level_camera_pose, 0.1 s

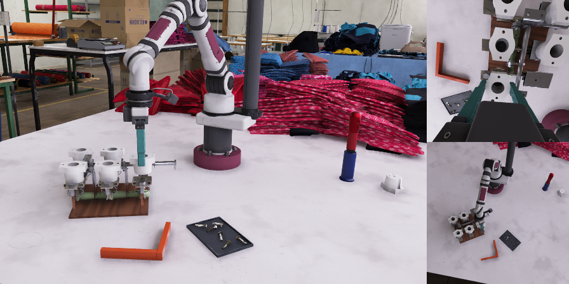R -176 347 958, 0 100 1, -15 0 99, 53. Camera 495, 1 30 95, 100 -3 0
R456587489500600501485500599053

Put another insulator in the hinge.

R456590489500600501485500599040
